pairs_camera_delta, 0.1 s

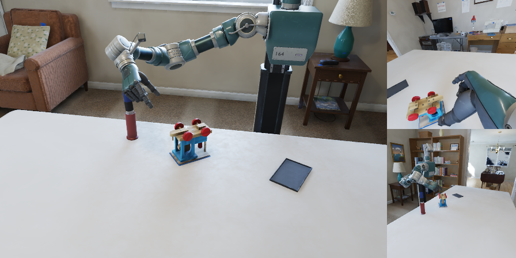R -136 -103 1035, 66 69 29, -12 48 -87, 60, tips 15 -4 125, 15 98 125, 7 43 74, -10 40 66, -21 39 60. Base. Camera 662, 1 -86 -51

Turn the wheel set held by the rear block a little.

position x=+32 y=+14 z=-3 rotation rx=+0.9 ry=-14.3 rz=+2.6 grip=-1 thumb thumb_x=+0 thumb_y=+0 thumb_z=+0 index index_x=+0 index_y=+0 index_z=+0 middle middle_x=+0 middle_y=+0 middle_z=+0 ring ring_x=+0 ring_y=+0 ring_z=-1 little little_x=+0 little_y=+0 little_z=+0
